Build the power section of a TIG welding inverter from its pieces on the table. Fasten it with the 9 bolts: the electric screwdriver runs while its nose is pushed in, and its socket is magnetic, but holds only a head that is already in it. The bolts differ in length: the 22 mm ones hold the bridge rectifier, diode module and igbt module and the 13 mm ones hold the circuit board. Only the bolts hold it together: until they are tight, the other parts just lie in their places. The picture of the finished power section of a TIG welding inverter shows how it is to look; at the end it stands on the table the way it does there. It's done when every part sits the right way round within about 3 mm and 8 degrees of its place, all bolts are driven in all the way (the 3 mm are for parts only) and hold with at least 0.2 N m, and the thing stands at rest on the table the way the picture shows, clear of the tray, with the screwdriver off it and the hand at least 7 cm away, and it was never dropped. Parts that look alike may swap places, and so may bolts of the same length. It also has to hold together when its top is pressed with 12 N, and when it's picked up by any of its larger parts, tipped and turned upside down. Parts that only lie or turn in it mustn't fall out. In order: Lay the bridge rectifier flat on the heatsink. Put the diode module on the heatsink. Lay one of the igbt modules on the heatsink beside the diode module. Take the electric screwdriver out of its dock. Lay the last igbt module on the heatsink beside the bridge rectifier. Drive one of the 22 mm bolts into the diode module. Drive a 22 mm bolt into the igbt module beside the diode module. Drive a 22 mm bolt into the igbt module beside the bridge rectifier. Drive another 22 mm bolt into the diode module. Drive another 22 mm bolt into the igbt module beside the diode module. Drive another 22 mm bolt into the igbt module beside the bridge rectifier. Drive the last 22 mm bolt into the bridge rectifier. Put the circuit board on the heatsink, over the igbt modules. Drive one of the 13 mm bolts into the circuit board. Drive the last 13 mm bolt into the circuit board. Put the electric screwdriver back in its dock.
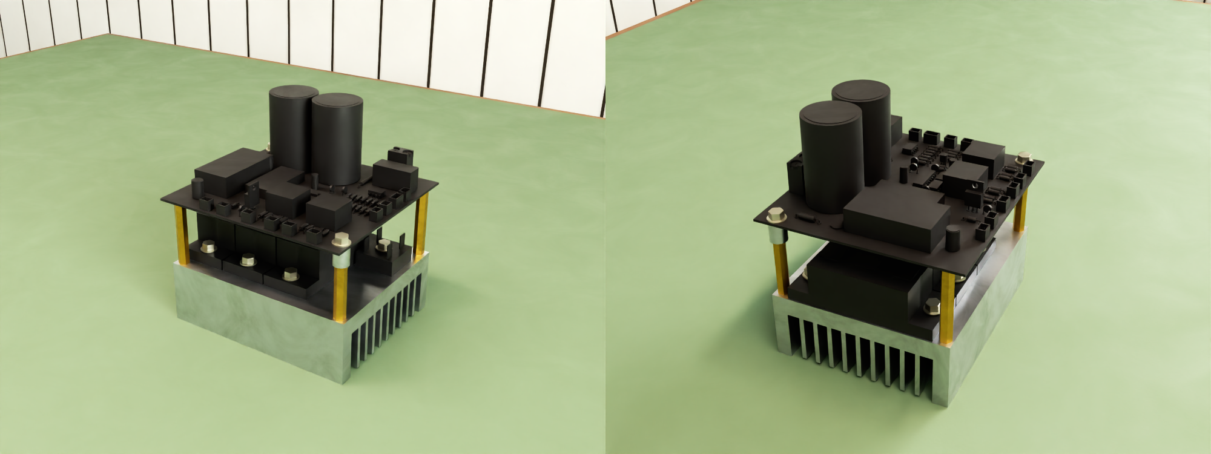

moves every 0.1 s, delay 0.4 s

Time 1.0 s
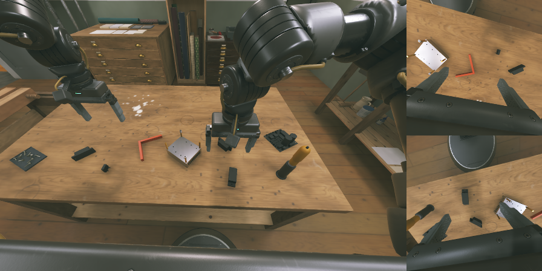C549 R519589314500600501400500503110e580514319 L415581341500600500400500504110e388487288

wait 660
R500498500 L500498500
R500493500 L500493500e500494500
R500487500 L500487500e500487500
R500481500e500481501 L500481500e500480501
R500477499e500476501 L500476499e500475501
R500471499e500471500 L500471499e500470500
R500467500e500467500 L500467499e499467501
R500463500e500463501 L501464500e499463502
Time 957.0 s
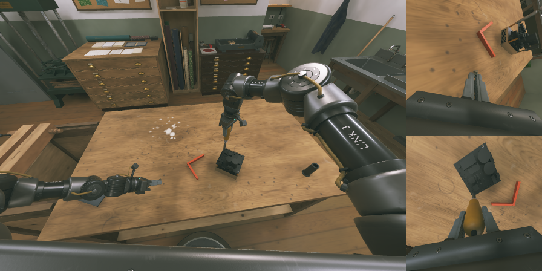C549 R533641379500600502431501428034e564547330 L445683328568565535573448455004e360593282

R500501499 L561493507525509498500e538531514
L562494505525509498500
L558495504524509498500
L546495503520508498500
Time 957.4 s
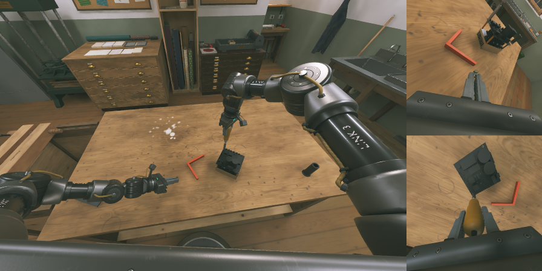C549 R533640379500600501431501428034e564547329 L468680330577550539559464428004e370604288

L533496503514506498500
L516497502508503499500
L506499501
L500500500
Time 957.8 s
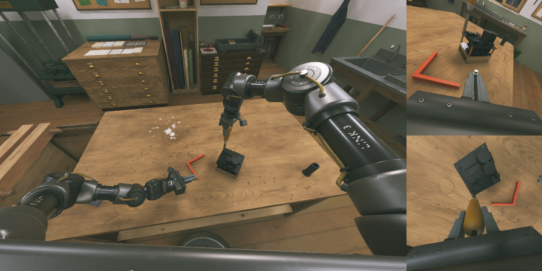C549 R533640379500600502431501428034e565546329 L492678333584533543549489413004e386615293

hold
hold
hold
hold
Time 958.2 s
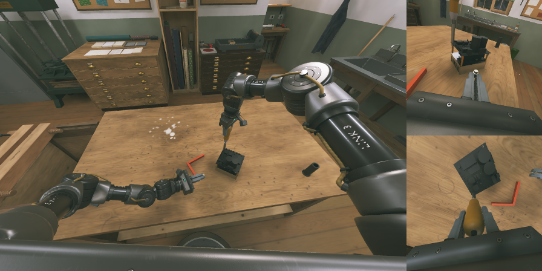C549 R533640379500600502431501428034e565547329 L501676333587526542544501410004e393619294

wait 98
R500500500
R500499500
R500497500
R500495500
R500493500
R499492500
R499493499
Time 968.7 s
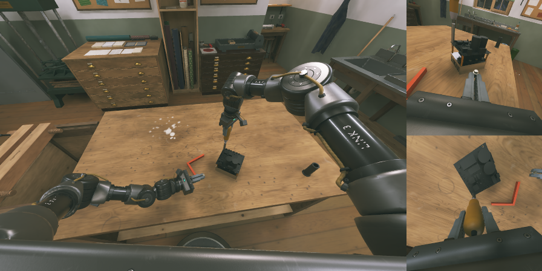C549 R533640379500600501431501428034e564547329 L501676333587526542544500410004e393619294

R499495498
R499495497
R496493494e502490499
R489489484
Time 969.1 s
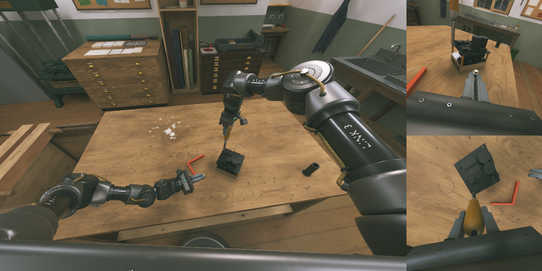C549 R533639379499600501431500428034e564546329 L501676333587526542544500410004e393619294

R482486473
R475488462
R471489456
R466491451e498490498
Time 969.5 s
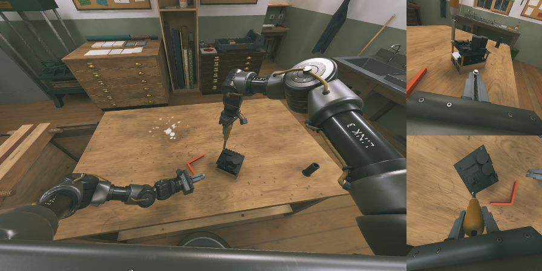C549 R532637378499600501431500428034e565544329 L501677333587526542544500410004e393619294

R463490451
R463489452
R464489454
R467489457e481493498
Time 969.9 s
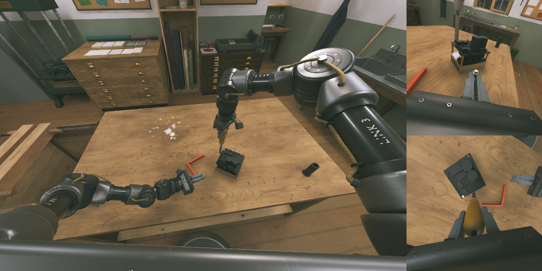C549 R523633365499600502431501428034e568539328 L501677333587526542544500410004e393619294

R472490462
R480492471
R487494481
R494496491
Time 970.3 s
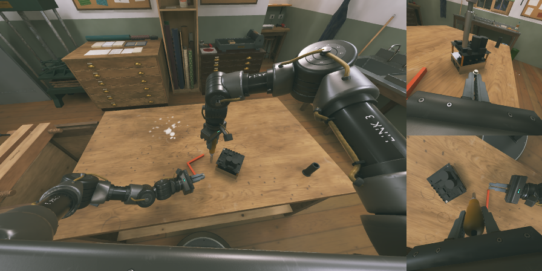C549 R509628346499600502431501428034e564535328 L501676333587526542544500410004e393619294

hold
hold
hold
hold
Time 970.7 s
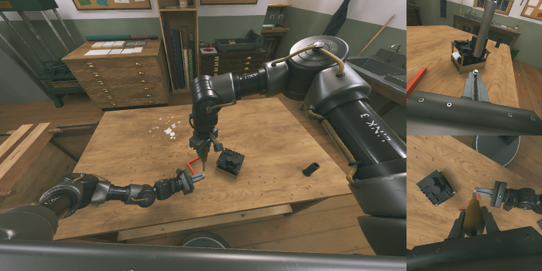C549 R500625334499600502431501428034e557533327 L501676333587526542544500410004e393619294

hold
hold
hold
hold
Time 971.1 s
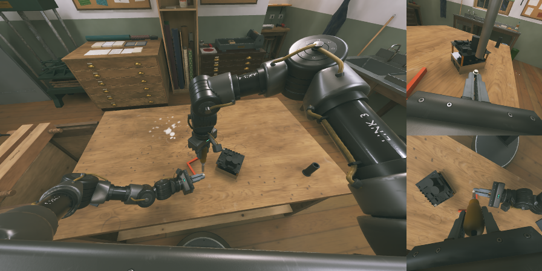C549 R500625334499600501431500428034e557533327 L501676333587526542544500410004e393619294

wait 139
R500500499
R500505499
R500510499
R501514499
R502515499
R502512499e500506502
R502507499
R501504499
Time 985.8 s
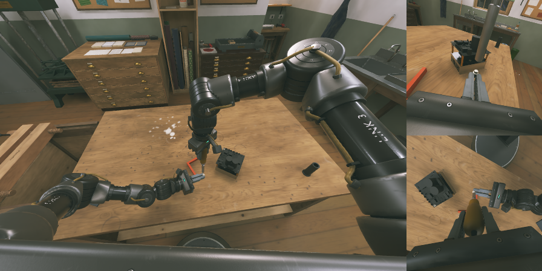C549 R500627334499600501431500428034e557535327 L501676333587526542544500410004e393619294

R500504498 L500500499
R500503500500498500500
R500502500500494500500
R500501500500486500500
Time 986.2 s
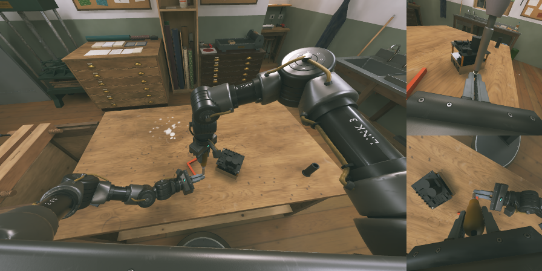C549 R500633333499600501431500428034e557539328 L501677333587526542544500410004e393619294

R501500499500480500500
R500500499500476500500
R500500499500475500500
R499499499499474500500e497492498
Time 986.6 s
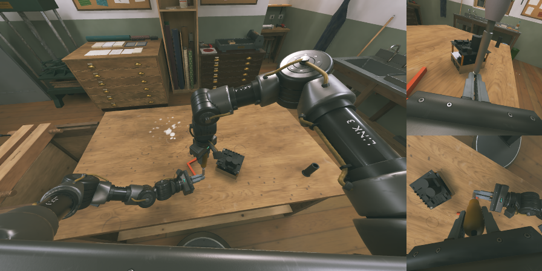C549 R500635333499600501433500426034e557540328 L501678333587527542544500410004e393619294

R500499499499474500500
R500498499500474500500
R500498499500474500500
R501499499500475500500
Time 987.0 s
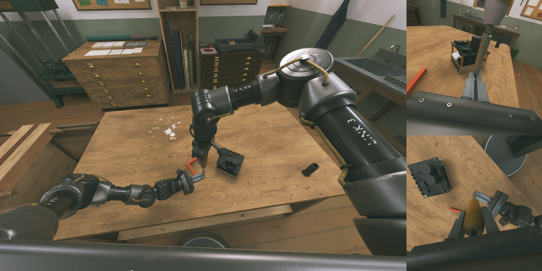C549 R500635333499600501459500409034e556539328 L501677333587526542544501410003e393619294

R501499498500475500500
R501499498500475500500e496492498
R500498498499475499500
R500498499499476499500
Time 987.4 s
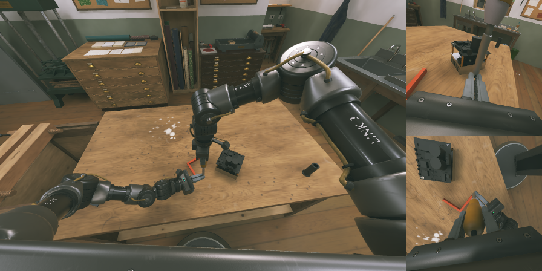C549 R500634333499600500493500400034e555536327 L501676333587526542544500410004e393619294

R500499499499479499500
R501500499499487500500
R501501500500494500500
hold
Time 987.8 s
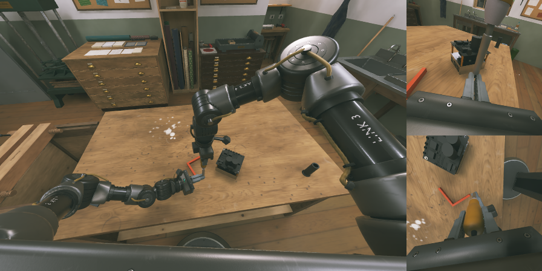C549 R500635333498600500528501404034e554533327 L501677333587526542544500410004e393619294

hold
hold
hold
hold
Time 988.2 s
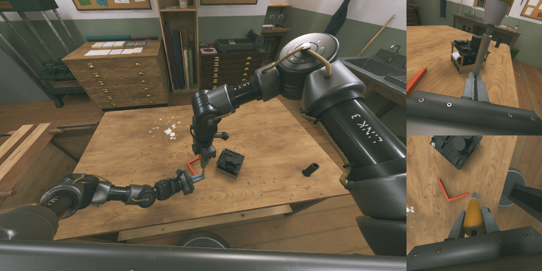C549 R500635333498600500547501412034e554533326 L501677333587526542544501410003e393619294

hold
hold
hold
hold
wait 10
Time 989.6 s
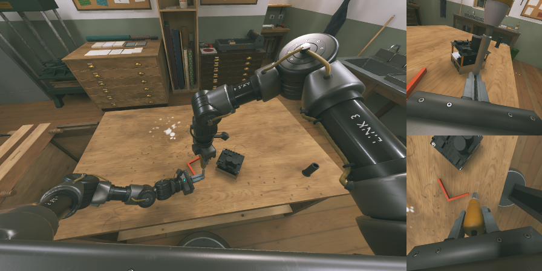C549 R500635333498600500547501412034e554533326 L501677333587526542544500410003e393619294

hold
hold
hold
hold
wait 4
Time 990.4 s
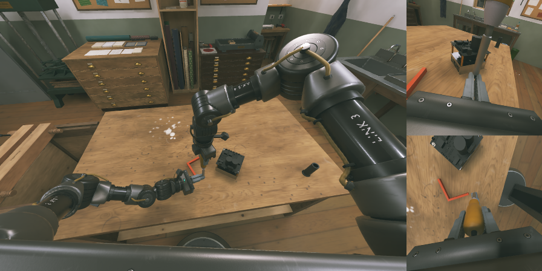C549 R500635333498600500547501412034e554533327 L501677333587526542544500410004e393619294

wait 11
L500500500500500500515
L500500500500500500507
hold
L500500499
hold
L498499499
L495499498
R500497499 L490497496
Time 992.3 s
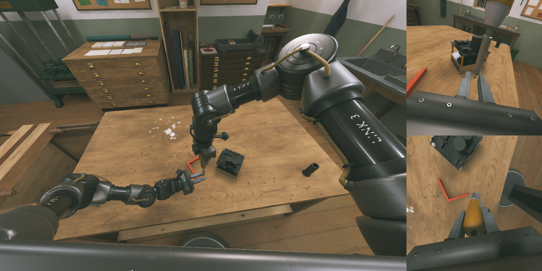C549 R500635333499600500547500412034e553533326 L501677333587526542544500410011e393619294

R501494500 L485495493
R503486500500504500500 L478492489
R505477500500508500500 L472490485
R508466501500514500500 L468489484
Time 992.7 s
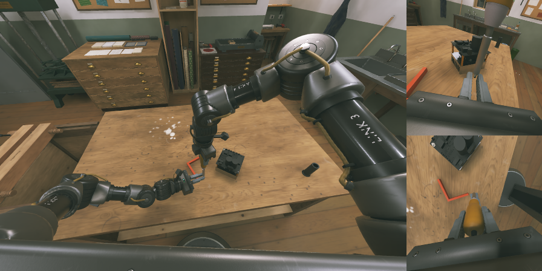C549 R500635333499600500547500412034e553533326 L500677333587526542544500410011e392619294

R512457503500519500500e517471492 L468490486e472485490
R521457504500523499500 L474492489
R529464505500525500500 L483495493
R541477506500526500500 L492497496
